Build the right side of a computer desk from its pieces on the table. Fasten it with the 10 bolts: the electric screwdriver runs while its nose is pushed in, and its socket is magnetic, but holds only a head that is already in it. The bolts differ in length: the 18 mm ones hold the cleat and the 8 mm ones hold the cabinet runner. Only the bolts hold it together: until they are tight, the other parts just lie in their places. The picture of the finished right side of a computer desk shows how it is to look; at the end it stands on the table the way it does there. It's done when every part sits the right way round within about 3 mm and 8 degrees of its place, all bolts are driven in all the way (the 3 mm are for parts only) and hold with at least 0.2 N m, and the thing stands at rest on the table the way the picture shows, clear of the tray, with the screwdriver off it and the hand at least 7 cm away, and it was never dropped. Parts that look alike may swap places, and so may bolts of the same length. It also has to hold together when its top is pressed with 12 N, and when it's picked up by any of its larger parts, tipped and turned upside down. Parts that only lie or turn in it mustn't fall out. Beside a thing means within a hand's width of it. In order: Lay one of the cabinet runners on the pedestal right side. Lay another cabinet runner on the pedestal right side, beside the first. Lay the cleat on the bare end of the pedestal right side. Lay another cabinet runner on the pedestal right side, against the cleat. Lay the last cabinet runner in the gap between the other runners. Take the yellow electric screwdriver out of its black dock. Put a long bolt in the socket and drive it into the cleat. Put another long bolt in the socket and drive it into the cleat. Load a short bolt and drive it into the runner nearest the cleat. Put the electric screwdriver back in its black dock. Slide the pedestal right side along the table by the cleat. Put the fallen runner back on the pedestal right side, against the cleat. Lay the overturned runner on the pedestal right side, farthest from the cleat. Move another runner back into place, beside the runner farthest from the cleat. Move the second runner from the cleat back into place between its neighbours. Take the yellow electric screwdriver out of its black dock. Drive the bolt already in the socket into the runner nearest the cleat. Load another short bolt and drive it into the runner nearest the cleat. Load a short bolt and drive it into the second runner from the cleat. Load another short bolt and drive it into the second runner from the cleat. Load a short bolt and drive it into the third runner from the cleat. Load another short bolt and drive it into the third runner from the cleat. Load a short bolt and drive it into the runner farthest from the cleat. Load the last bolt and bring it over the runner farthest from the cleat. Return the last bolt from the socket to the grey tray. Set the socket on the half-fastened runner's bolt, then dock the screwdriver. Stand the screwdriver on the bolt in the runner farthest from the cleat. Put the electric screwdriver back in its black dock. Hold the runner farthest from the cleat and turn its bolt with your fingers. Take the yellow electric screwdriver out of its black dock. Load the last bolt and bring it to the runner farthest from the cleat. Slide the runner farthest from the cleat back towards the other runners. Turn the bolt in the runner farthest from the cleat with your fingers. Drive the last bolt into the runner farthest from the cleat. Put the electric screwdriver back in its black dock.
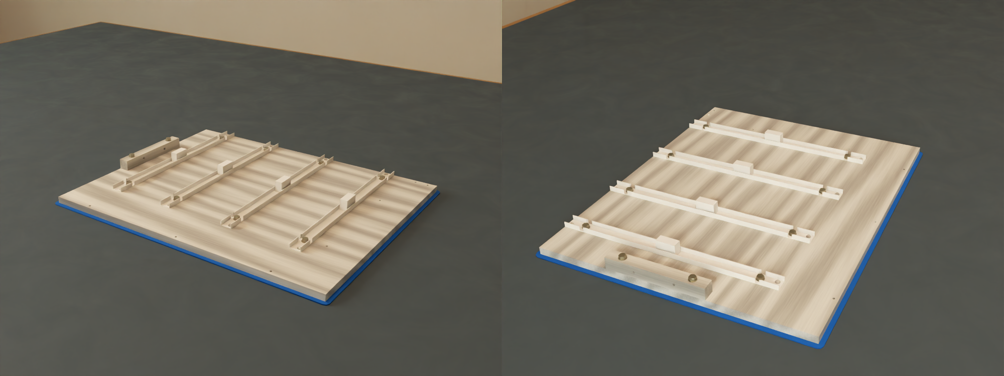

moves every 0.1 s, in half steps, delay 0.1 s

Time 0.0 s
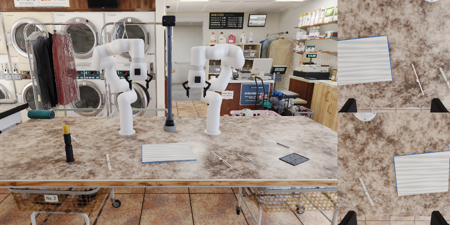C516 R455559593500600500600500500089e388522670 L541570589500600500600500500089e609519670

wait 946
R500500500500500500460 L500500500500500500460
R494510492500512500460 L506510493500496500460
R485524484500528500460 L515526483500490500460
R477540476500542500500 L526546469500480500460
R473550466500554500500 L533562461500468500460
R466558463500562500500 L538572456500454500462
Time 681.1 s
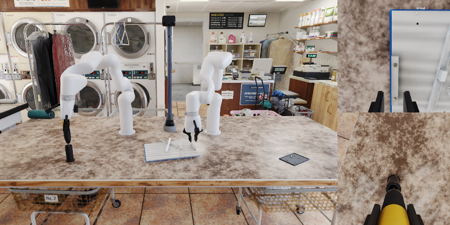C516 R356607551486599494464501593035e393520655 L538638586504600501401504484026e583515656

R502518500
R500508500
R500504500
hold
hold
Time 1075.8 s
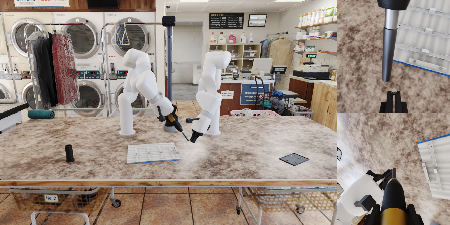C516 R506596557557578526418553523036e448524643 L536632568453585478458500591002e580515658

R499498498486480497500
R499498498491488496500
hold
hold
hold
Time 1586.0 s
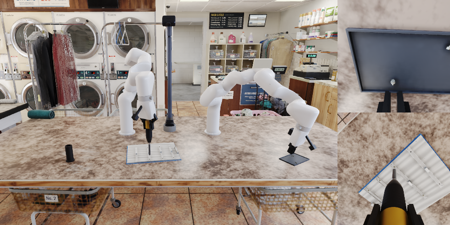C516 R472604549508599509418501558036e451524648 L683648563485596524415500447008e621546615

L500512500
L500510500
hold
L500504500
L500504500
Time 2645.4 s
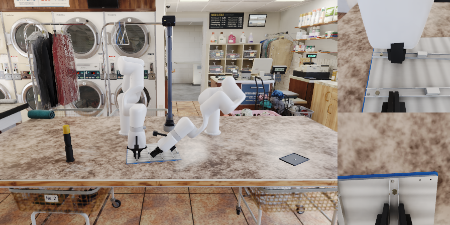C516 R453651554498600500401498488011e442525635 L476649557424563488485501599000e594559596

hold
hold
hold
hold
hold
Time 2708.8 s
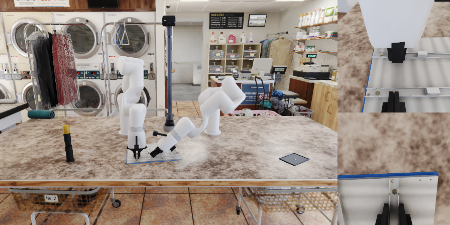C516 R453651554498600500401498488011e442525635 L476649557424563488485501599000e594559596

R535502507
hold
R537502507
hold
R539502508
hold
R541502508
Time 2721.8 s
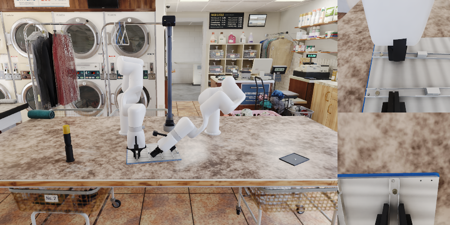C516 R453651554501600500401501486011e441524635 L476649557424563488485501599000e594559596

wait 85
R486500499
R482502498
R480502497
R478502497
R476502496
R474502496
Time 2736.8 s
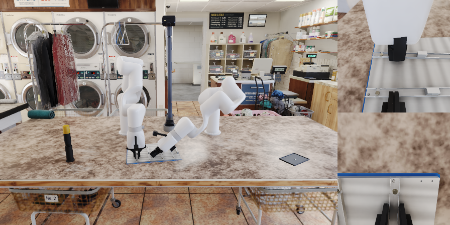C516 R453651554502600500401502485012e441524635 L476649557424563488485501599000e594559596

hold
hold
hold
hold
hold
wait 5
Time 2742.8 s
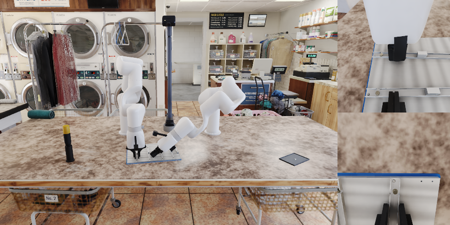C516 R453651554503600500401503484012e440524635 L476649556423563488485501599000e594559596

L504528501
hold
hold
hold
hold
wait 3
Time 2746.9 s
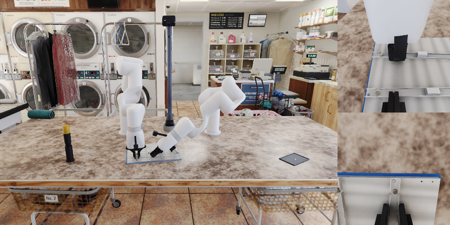C516 R453651554503600500401503484012e440524635 L476649556423563488485501599000e594559596

hold
hold
hold
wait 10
R460502494
R464502495500504508500
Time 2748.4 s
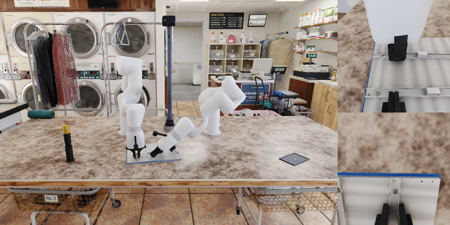C516 R453651554503600500401503484012e440524635 L476649556423563488485501599000e594559596

R468502494500506506500
R470502495
R474502496499504506500
R478502497499504506500
R482502498499504504500
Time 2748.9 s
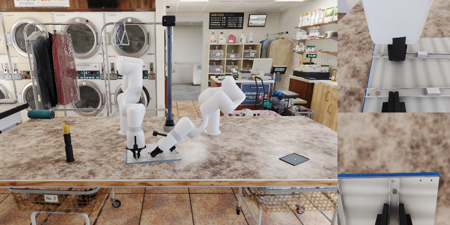C516 R453651554502600500401502487011e441524635 L476649556423563488485501599000e594559596

R484502496499504504500
R488502497499506504500
R492502498
R494502499500506502500
R498502500500506502500
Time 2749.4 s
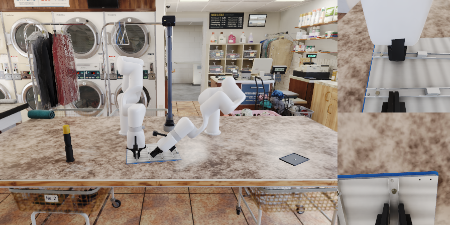C516 R453651554501600500401501489011e441524635 L476649556423563488485501599000e594559596

R502502500500508502500
R506502501
hold
hold
hold
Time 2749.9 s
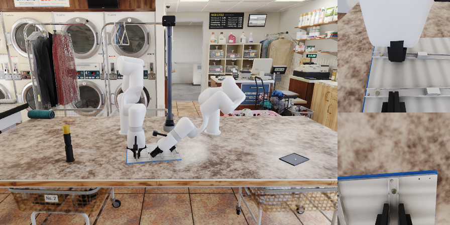C516 R453651554499600500400499491011e442524635 L476649556423563488485501599000e594559596

hold
hold
R506502501500504498500
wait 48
R508502502
R512502503
R514502503500506498500
R516502502
hold
R517502504
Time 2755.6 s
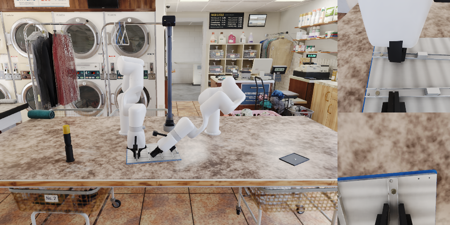C516 R453651554499600500400499493011e442524635 L476649556423563488485501599000e594559596

hold
hold
hold
hold
hold
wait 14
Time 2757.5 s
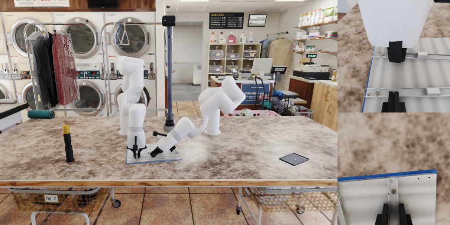C516 R453651554499600500400499493011e442524635 L476649556423563488485501599000e594559596

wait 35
R520502503
R522502503
R524502504
R528502505
hold
hold
hold
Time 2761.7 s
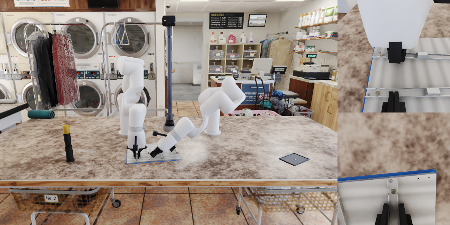C516 R453651554498600500400498494012e442524635 L476649556423563488485501599000e594559596

hold
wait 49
R532502506
R534502504
R536502505
hold
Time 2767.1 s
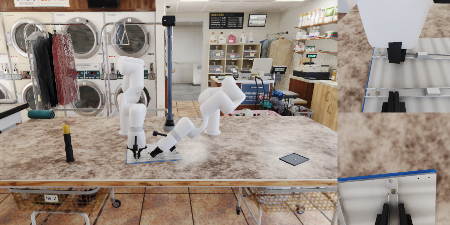C516 R453651554498600500400498494012e442524635 L476649556423563488485501599000e594559596

hold
hold
hold
hold
hold
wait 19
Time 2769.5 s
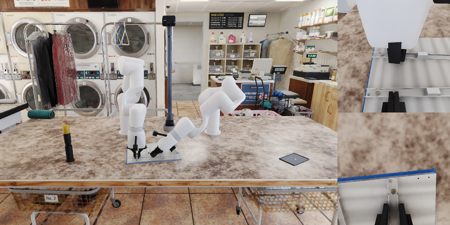C516 R453651554498600500400498494012e442525635 L476649556423563488485501599000e594559596

hold
hold
hold
hold
hold
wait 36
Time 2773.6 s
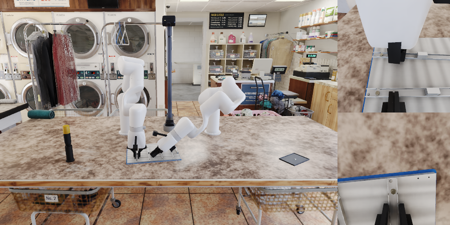C516 R453651554498600500400498494012e442525635 L476649556423563488485501599000e594559596

hold
hold
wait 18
R532502506
R528502505501498496500
R524502504501496496500
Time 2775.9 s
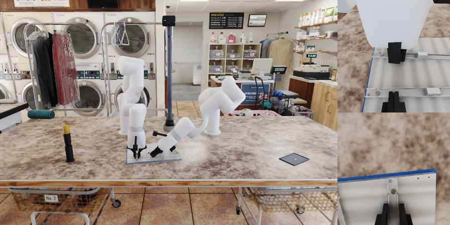C516 R453651554498600500400498494012e442525635 L476649556423563488485501599000e594559596

R520502503
R516502502501498496500
R512502501501498496500
hold
R510502501
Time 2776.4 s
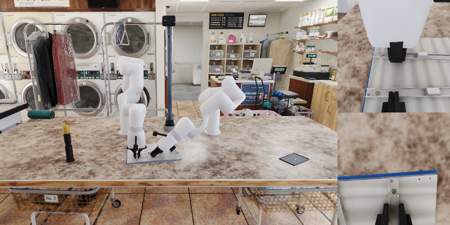C516 R453651554499600500400499491011e442524635 L476649556423563488485501599000e594559596

R508502500
R506502501499498498500
R502502500499496498500
R500502500
hold
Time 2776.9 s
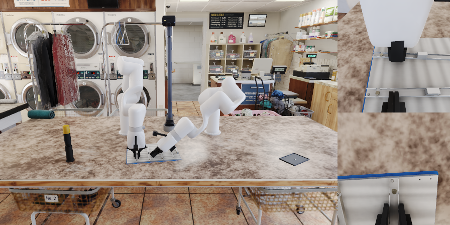C516 R453651554500600500401500490011e441524635 L476649556423563488485501599000e594559596

R500502500500498500500
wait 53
R500502500500498500515
hold
hold
hold
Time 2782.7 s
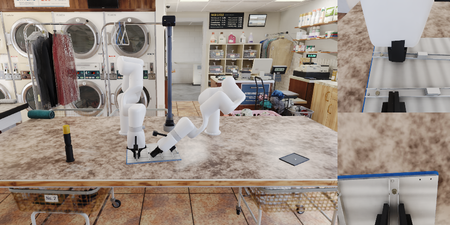C516 R453651555500600500401500489014e441524635 L476649556423563488485501599000e594559596

hold
hold
hold
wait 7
R500500500 L504526501
R500492500 L504522501
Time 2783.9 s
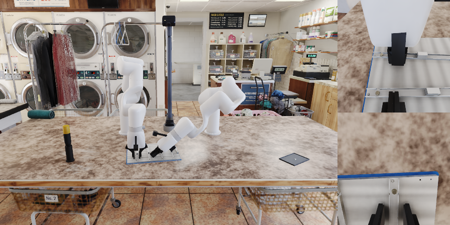C516 R453651554500600500401500489026e441524635 L476649556423563488485501599000e594559596

R498480500 L504516501
R499472498 L504512501
R498472500 L504506501500500498508
R500478500 L504496501
R499482498 L504484501500500498510
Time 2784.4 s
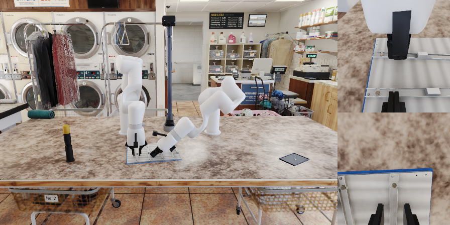C516 R453646555500600500401500489026e439522638 L476649556424563488485501599000e594559597

R502490500 L500476500
L498476500500500500500
L502490500
L500494500
hold
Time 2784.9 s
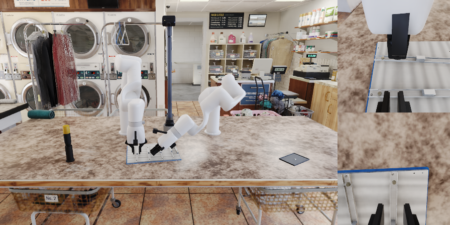C516 R453644554500600500401500489026e438522639 L477645556424564488485500599010e595555599

hold
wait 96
R500494502500494500500
R498478508500478500500
R499460514500462500500
R498446518500448500500
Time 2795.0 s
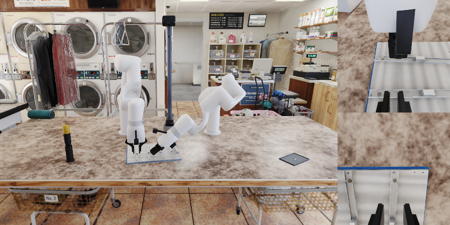C516 R453642555500600500402500481026e436521640 L477645557424564488485500599010e595555599

R499444520502440500500
R499452518502444500500
R499464518502452500500
R497466520500448500500
R498466518500444500500
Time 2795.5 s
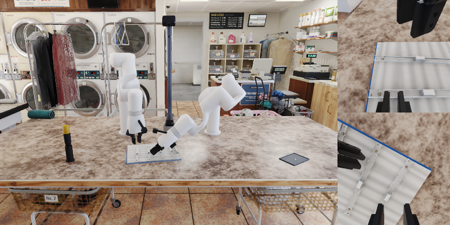C516 R452629560500600500423500436026e425516649 L477645557424564488485500599010e595555598

R498474518502448500500
R500478516502452500500
R498480516500450500500
R499482518500446500500
R499486518502448500500
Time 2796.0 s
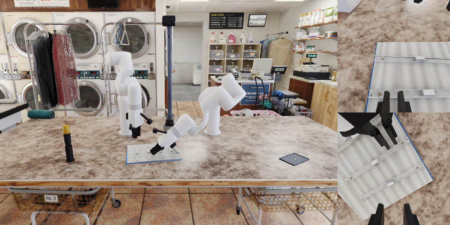C516 R452621565500600500464500407026e418515656 L477645557424564488485500599010e595555598

R500490516502448500500
R498494516500450500500e477500511
R498498516500450500500
R498502518500446500500
R498504518500446500500
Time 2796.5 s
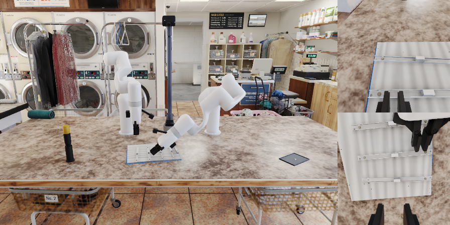C516 R451619570500600500517500402026e412515660 L477645557424564488485500599010e595555599

R498506516500450500500
R498512518502452500500 L496494499
R498516518500448500500 L489478495
R497522520500444500500 L478460490500502498500
R499522518500448500500 L465450483501502494500
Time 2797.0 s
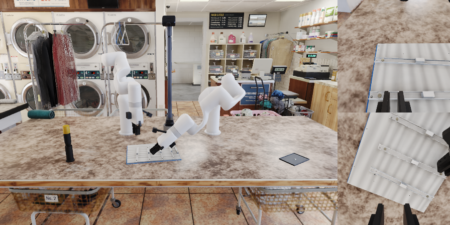C516 R450621575500600500559500419026e409515662 L476643556424564488485500599010e594554599

R498524516500452500500 L454452478501502494500
R498528518500450500500 L453464480499502496500
R498534518500448500500 L457488481500502494500
R498536518500448500500 L453510480501502494500
R497542520500446500500 L452530480501504496500
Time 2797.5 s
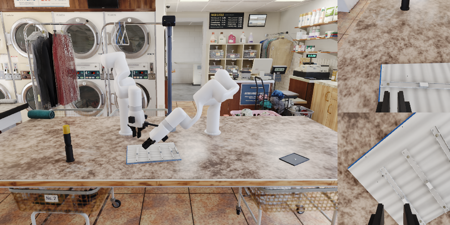C516 R450629580500600500590500457026e408516661 L464633551427568490487500599010e583547602

R499550520500444500500 L459548481501502496500
R497556520500446500500 L465552483499502496500
R499544514498458500500 L476540490e462524495
R498530510500472500500 L485528492
R499514504500486500500 L492512498
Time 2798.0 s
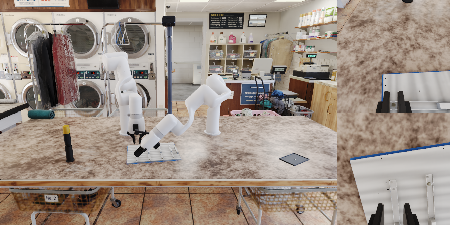C516 R449642585500600500600500506026e413515656 L453645546429570493490500599010e569556598

L500504498500498498500
hold
hold
hold
hold
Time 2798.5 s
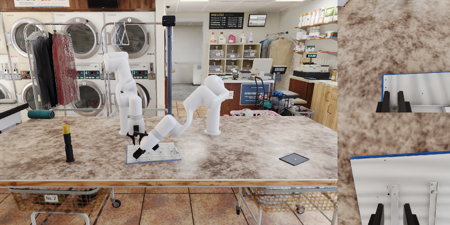C516 R449643585500600500600500510026e413515656 L453646546430571492489500599010e568556599

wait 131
R502512500
R502528500
R501534502
R500528500
R500518500
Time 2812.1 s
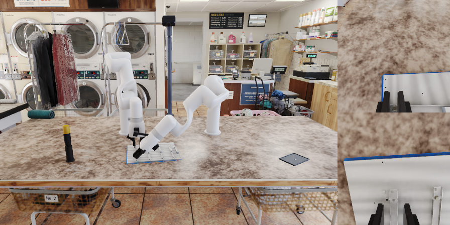C516 R450648585500600500600500510026e419515653 L453646546430571492489500599010e569556599

R498510500
hold
R500502500
R500500498500500500474
hold
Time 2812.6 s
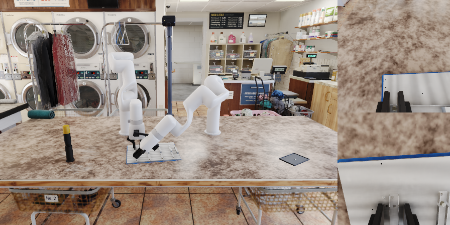C516 R449651585500600500600500510026e423516652 L453646546430571492489500599010e569556599

hold
hold
hold
R500500500
hold
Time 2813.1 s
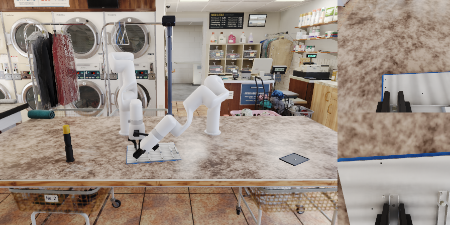C516 R450651585500600500600500510011e423516652 L453646546430571492489500599010e569556599

hold
hold
hold
hold
hold
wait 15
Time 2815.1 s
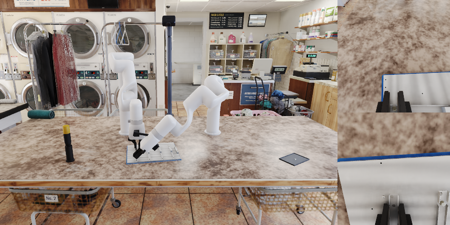C516 R450651585500600500600500510011e423516652 L453646546430571492489500599010e569556599

hold
hold
hold
hold
hold
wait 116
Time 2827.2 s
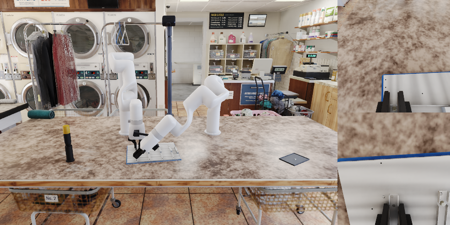C516 R450651585500600500600500510011e423516652 L453646546430571492489500599010e569556599

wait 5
L500502500
L500506502
L500508502
L500510502
L500508500
L502508500
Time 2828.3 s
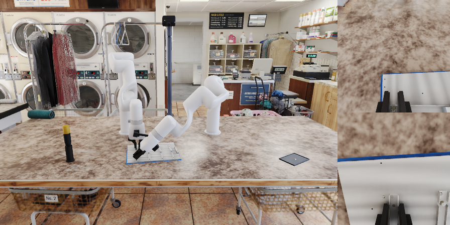C516 R450651585500600500600500510011e423516652 L453647546430571492489500599010e568557598

L500504500
hold
hold
hold
hold
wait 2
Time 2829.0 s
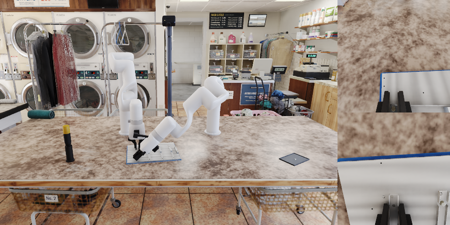C516 R450651585500600500600500510011e423516652 L453648547430571492489500599010e568558598

hold
hold
hold
hold
hold
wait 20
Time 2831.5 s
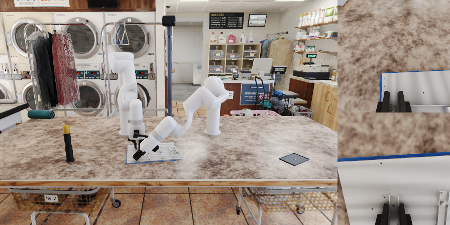C516 R450651585500600500600500510011e423516652 L453648547430571492489500599010e568558598

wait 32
L500502500
L502504499
hold
hold
hold
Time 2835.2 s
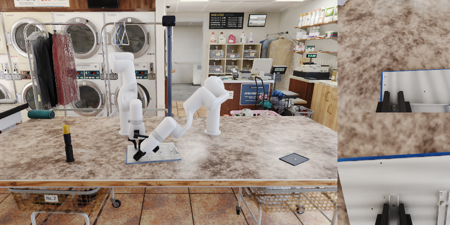C516 R450651585500600500600500510011e423516652 L453649546430571492489500599010e568558598

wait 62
L498502501
hold
hold
hold
hold
hold
hold
hold
hold
hold
hold
hold
hold
hold
hold
hold
hold
hold
hold
hold
hold
hold
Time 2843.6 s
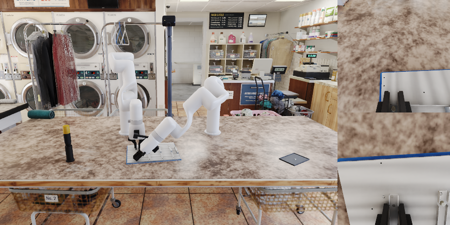C516 R450651585500600500600500510011e423516652 L453649547430571492489500599010e568558598

hold
hold
hold
hold
hold
hold
hold
hold
hold
hold
hold
hold
hold
hold
hold
hold
hold
hold
hold
hold
hold
hold
hold
hold
hold
hold
hold
hold
hold
hold
hold
hold
hold
hold
hold
hold
hold
hold
hold
hold
hold
hold
hold
hold
hold
hold
L500502500
L500502498
L500502498
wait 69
L500502500
hold
L500504502
hold
hold
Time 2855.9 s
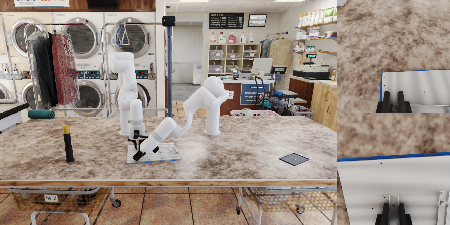C516 R450651585500600500600500510011e423516652 L453649546430570492489500599010e568559598

hold
hold
hold
hold
hold
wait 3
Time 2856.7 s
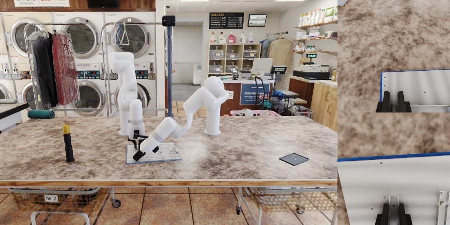C516 R450651585500600500600500510011e423516652 L453649546429570492489500599010e568559598

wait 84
L502502500
hold
hold
hold
L502504500
hold
hold
hold
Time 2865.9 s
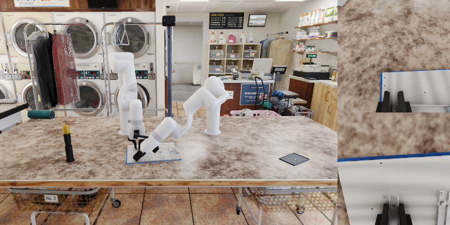C516 R450651585500600500600500510011e423516652 L453649546429570492489500599010e568559598

hold
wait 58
L502504500500500500495
L502504500500500500495
L502504500500500498495
L502504500500500498492
